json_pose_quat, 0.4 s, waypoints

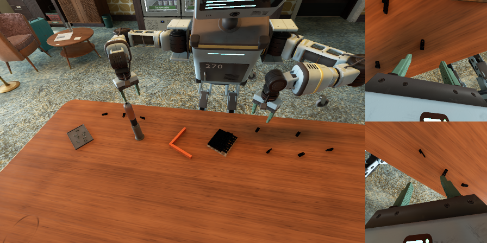R 333 -477 132, 0 1 -100, 73 -68 -1, 70. L 353 201 82, 0 0 -100, -61 -79 0, 72. Base. Camera 994 -50 717, -65 -15 -74, -17 98 -5
{"right": {"position": [0.333, -0.477, 0.132], "rotation": [0.006, -0.917, -0.399, 0.000], "gripper": 0.070}, "left": {"position": [0.353, 0.201, 0.082], "rotation": [0.001, -0.947, 0.322, 0.002], "gripper": 0.072}, "base": [0.000, 0.000, 0.000]}

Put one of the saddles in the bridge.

{"right": {"position": [0.327, -0.535, 0.078], "rotation": [0.003, -0.992, -0.127, -0.002], "gripper": 0.062}, "left": {"position": [0.342, 0.223, 0.040], "rotation": [-0.001, -0.966, 0.258, 0.002], "gripper": 0.064}}
